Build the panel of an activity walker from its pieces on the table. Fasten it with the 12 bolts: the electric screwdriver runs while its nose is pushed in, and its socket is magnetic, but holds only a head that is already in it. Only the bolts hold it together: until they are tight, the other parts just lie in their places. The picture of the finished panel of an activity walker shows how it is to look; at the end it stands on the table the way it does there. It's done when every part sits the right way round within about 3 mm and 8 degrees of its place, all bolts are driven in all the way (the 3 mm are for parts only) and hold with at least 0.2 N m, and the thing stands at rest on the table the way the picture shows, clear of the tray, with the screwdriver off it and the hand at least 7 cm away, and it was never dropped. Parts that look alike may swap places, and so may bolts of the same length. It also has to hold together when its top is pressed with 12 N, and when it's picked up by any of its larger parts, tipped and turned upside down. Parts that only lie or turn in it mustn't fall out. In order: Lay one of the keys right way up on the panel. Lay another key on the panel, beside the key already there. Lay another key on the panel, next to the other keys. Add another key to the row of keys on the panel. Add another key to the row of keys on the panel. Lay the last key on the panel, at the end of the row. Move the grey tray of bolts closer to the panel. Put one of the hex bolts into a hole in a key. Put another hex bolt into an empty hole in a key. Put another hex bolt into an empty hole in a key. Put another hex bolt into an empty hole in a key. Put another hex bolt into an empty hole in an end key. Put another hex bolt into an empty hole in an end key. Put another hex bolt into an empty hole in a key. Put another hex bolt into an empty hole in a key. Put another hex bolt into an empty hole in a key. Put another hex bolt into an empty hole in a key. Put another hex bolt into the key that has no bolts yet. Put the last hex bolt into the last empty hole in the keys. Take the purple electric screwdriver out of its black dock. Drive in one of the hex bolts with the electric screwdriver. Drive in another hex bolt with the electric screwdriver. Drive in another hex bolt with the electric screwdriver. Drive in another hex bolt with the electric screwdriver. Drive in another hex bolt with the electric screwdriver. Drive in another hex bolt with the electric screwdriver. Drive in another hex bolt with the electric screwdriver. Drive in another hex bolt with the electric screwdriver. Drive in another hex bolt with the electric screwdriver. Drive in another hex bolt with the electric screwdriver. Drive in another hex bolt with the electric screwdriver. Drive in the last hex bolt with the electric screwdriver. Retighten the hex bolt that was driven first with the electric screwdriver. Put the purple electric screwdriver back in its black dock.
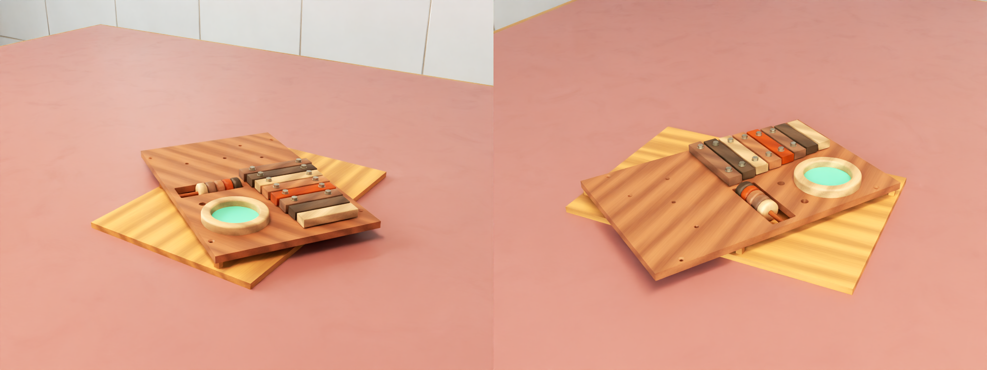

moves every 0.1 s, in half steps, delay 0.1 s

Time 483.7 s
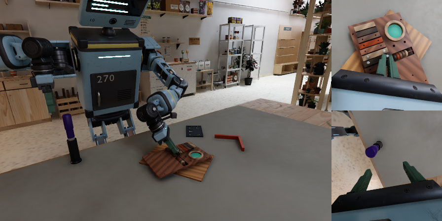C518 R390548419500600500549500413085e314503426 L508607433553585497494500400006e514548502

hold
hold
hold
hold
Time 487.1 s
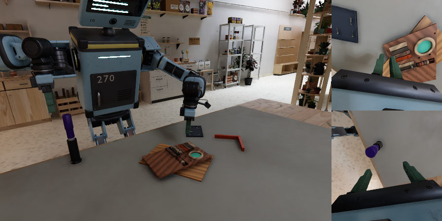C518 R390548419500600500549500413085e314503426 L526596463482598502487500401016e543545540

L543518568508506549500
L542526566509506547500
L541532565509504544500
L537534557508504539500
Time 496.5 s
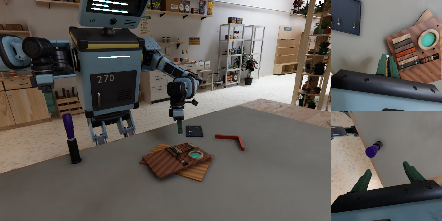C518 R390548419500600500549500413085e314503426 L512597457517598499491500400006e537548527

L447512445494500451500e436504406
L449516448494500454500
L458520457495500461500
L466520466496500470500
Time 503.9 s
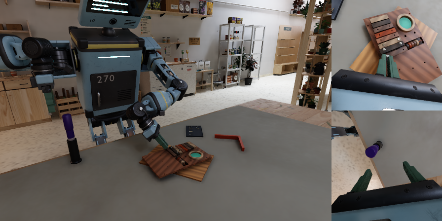C518 R390548419500600500549500413085e314503426 L497606442559580495491500400017e514552504

hold
hold
L500498500
L500496500
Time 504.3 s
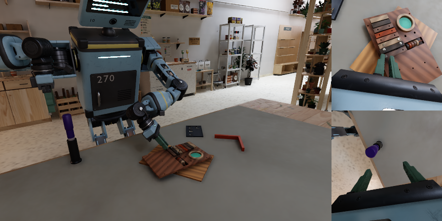C518 R390548419500600500549500413085e314503426 L497606442559580495491500400012e514552504

L500492500
L501486502
L506480511501500504500e519488505
L512478518501500512504
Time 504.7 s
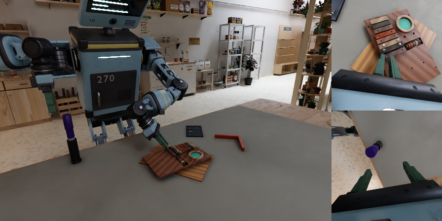C518 R390548419500600500549500413085e314503426 L498604443559581495491500400012e516550504

L520476532502498519500
L528478545503498526500
L539480559503498536500
L546484571505496545500e577492594
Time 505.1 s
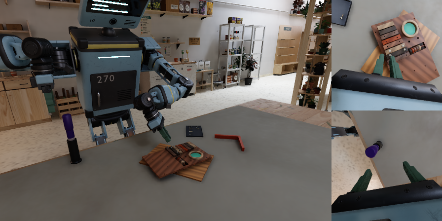C518 R390548419500600500549500413085e314503426 L502599451544590496492500400016e529549516

L551490577504496548500
L553494580506498549500
L553498583506498549500
L553498583504496550500
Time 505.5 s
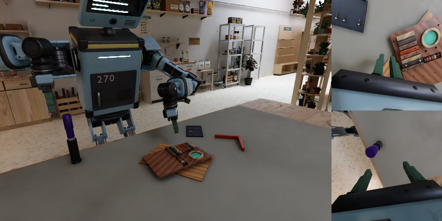C518 R390548419500600500549500413085e314503426 L514597468510600500494500400016e543547541

L556500583504496550500
L555500582504498550500e525466605
L553506580503498549500
L552510579503496549500
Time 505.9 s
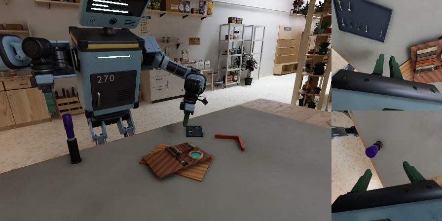C518 R390548419500600500549500413085e314503426 L524597485476597502495501400016e547542560

L552518581503496549500
L550522580501496550500
L547528575500498546500
L545532569501498540500
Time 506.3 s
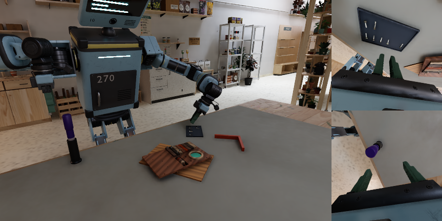C518 R390548419500600500549500413085e314503426 L536601505439579501499500400016e547539576

L535532554502500534500
L526532543501500527500
L515526529501500517500
L509522518502500509500
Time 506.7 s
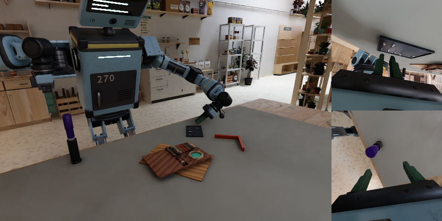C518 R390548419500600500549500413085e314503426 L544607516422562500500500400016e545544574

L503516508
L501510502
L500504500500500500500
hold
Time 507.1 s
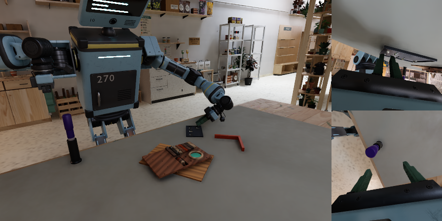C518 R390548419500600500549500413085e314503426 L544610517420560500500500400016e545545572

hold
hold
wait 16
L500500500500502500496
L500502500500504500500
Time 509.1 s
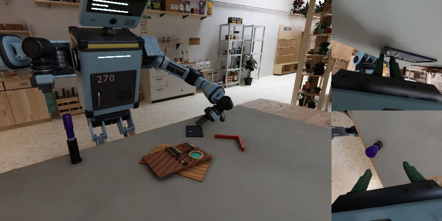C518 R390548419500600500549500413085e314503426 L544610517420560501499500400012e545545572

L500504500500506500500
L501506502500508500500
L501506502500508500500
L500504500
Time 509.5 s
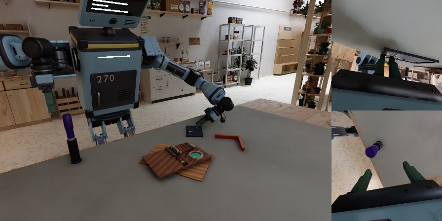C518 R390548419500600500549500413085e314503426 L544611518420560504495500400012e545546570

L500504500500500500497
L499502496
L499500493
L501500494
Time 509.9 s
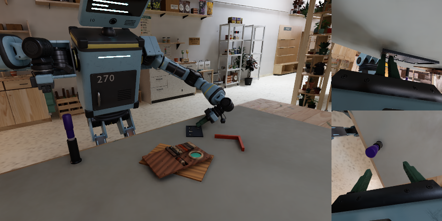C518 R390548419500600500549500413085e314503426 L544612517420560505494500400008e545546569

L499504498
L500506500
L500506500
L500504500
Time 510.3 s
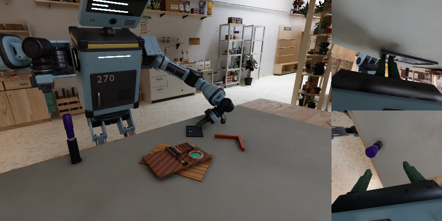C518 R390548419500600500549500413085e314503426 L544613516420560505494500400008e544547568

L500504500
hold
hold
L500502500500500500492
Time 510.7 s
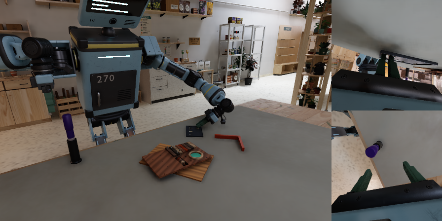C518 R390548419500600500549500413085e314503426 L544613516420560505494500400008e544547568

hold
hold
hold
hold
L500502500
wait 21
L500500500
L500496500
L498488497500500497500
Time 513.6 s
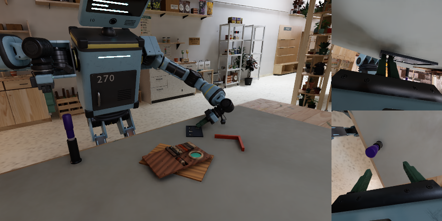C518 R390548419500600500549500413085e314503426 L544613516420560505494500400006e544547568

L494482489501500494500
L489474476500500490500
L484466464499500483500
L477462449499500476500
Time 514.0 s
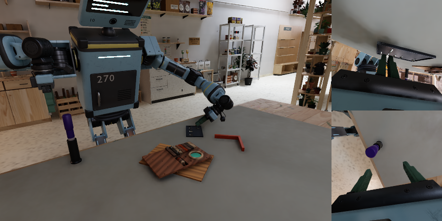C518 R390548419500600500549500413085e314503426 L542607512426567505494501400006e546544571

L472462436496500470500e512476499
L466464425496500465500
L462468420496500462500
L459474415497500461500
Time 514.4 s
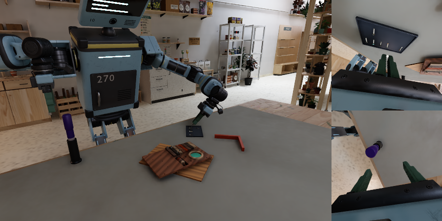C518 R390548419500600500549500413085e314503426 L535600496445584504494500400006e548540568

L457478414496498460500
L457488414496500460500
L459494413498500458500
L458498411496500457500
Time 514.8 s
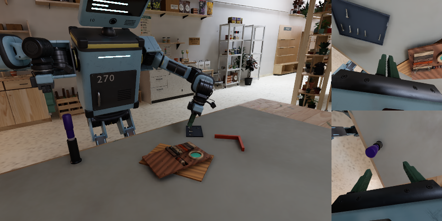C518 R390548419500600500549500413085e314503426 L527597479470595502494500400006e547542557

L456500409496500457500
L456502412496500457500e468506395
L459504413496500457500
L459506413496500457500
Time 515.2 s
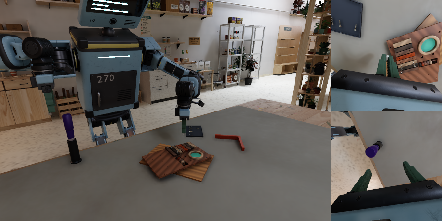C518 R390548419500600500549500413085e314503426 L517597457506600500494501400006e539545529

L456506412496500457500
L458510418496500460500
L462514426496500462500
L470518440498500468500e434494430
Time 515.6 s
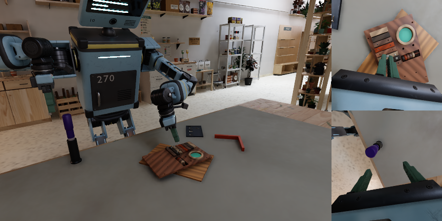C518 R390548419500600500549500413085e314503426 L509599440533594498495500400006e528545512

L477520452499500476500
L484520467499500486500
L491516482499502493500
L497512492499502496500
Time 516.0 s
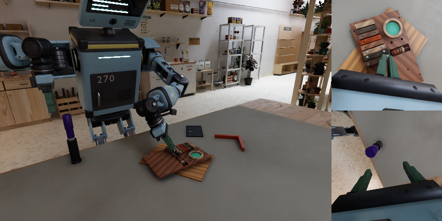C518 R390548419500600500549500413085e314503426 L504603430549587498495500400006e514545499

L499510498
hold
L500502500
hold
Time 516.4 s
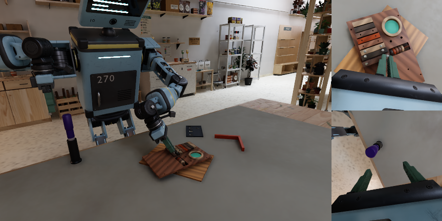C518 R390548419500600500549500413085e314503426 L504604430549587497494500400006e514545499

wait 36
L498500501
L497502502
hold
L501504502
hold
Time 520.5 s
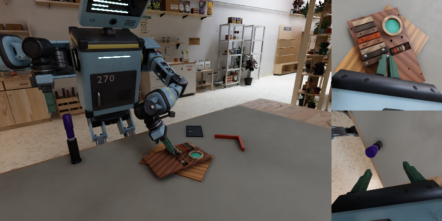C518 R390548419500600500549500413085e314503426 L504604430549587497494500400006e514545499

L500504500
L500504500
L500504500
L500504500
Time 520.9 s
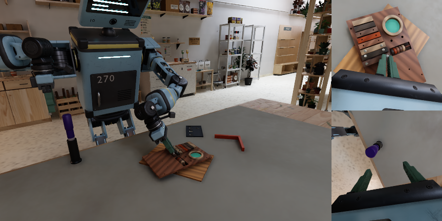C518 R390548419500600500549500413085e314503426 L504605431549587497494500400006e513546499

L500506500
L500506500
L500506500
hold
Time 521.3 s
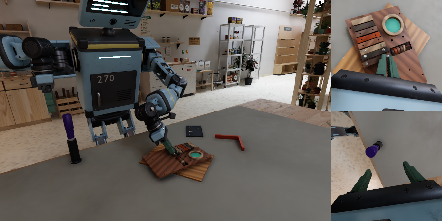C518 R390548419500600500549500413085e314503426 L504606430549587497494500400006e513546499

hold
hold
hold
hold
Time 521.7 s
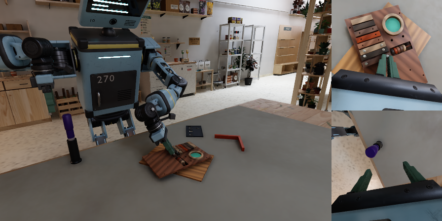C518 R390548419500600500549500413085e314503426 L504607430549587497494500400006e513546499

hold
hold
hold
hold
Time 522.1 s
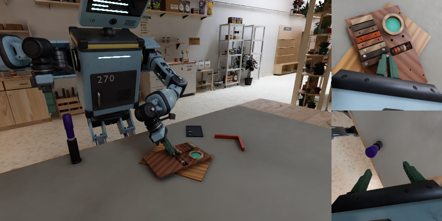C518 R390548419500600500549500413085e314503426 L504607430549587497494500400006e513546499

hold
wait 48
L502500499500500500514
L502500499500500500506
L499500498
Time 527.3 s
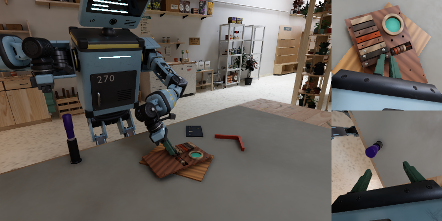C518 R390548419500600500549500413085e314503426 L504607430549587497494500400012e513546499

L499498498
L500494500
L500486500
L500476500
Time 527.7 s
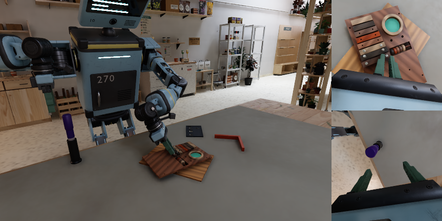C518 R390548419500600500549500413085e314503426 L504606430549587497494500400012e513546499

L500468500
L500462500
L500466500e509480495
L501478502
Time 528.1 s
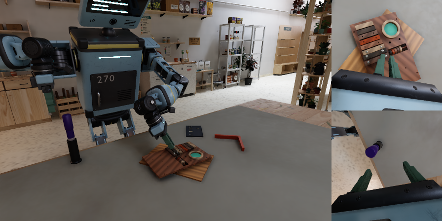C518 R390548419500600500549500413085e314503426 L504598430549587497494500400012e515543499

L500488500
hold
hold
hold
hold
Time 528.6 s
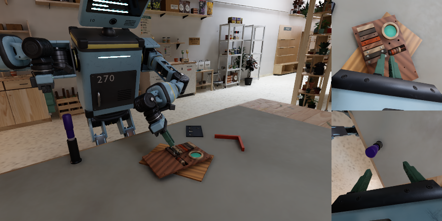C518 R390548419500600500549500413085e314503426 L504596430549587497494500400012e516542498

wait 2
B500496500
B500489500
B500480500
L496500498 B501475500
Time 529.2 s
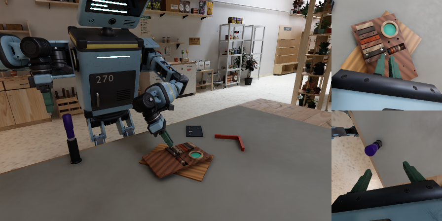C518 R388548418500600500549500413085e312503425 L502596429549587497494500400012e514542497

B501474500
B501478500
B500486500
hold
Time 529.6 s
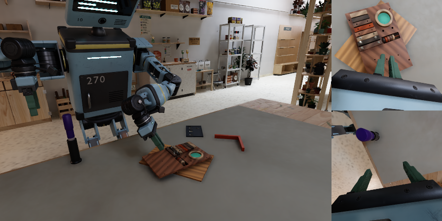C518 R378548411500600501549500413085e302503418 L492596422549587497494500400012e504542490

hold
hold
hold
hold
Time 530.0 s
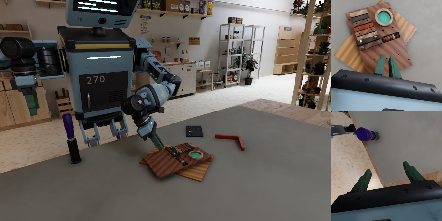C518 R379548411500600500549500413085e303503418 L493596423549587497494500400012e504542491

hold
hold
hold
hold
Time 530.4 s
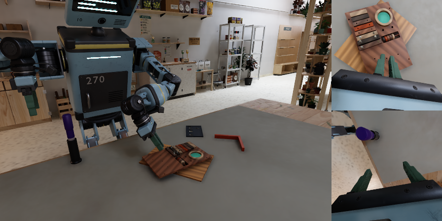C518 R379548411500600500549500413085e302503418 L493596422549587497494500400012e504542491

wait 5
L500500500500500500504
L500498500
L500496500
L500492500
